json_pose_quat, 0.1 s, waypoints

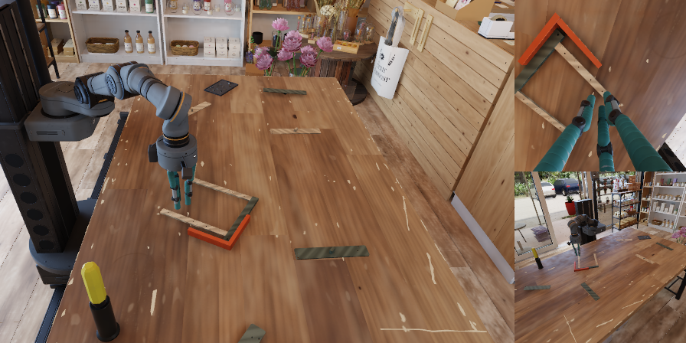R 498 -463 68, 0 0 -100, -47 -88 0, 21. Base. Camera 594 -1299 802, 11 79 -60, 99 -9 6
{"arm": {"position": [0.498, -0.463, 0.068], "rotation": [0.001, -0.970, 0.244, -0.001], "gripper": 0.021}, "base": [0.000, 0.000, 0.000]}

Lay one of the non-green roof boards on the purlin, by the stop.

{"arm": {"position": [0.498, -0.453, 0.068], "rotation": [0.001, -0.971, 0.240, -0.003]}, "base": [0.000, -0.008, 0.000]}
